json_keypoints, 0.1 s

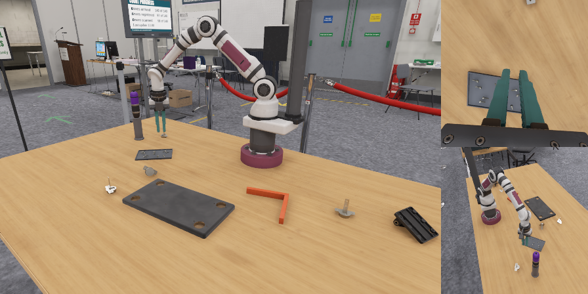R 159 -422 847, -4 -6 -100, -76 65 -1, 14. Camera 907 504 1232, -73 -57 -38, -62 79 0
{"arm": {"points": [163.2, -415.2, 966.3, 171.4, -432.9, 846.6, 145.6, -411.0, 846.4]}}

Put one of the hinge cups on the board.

{"arm": {"points": [125.5, -452.9, 965.8, 133.8, -471.6, 846.4, 105.4, -453.2, 846.3]}}
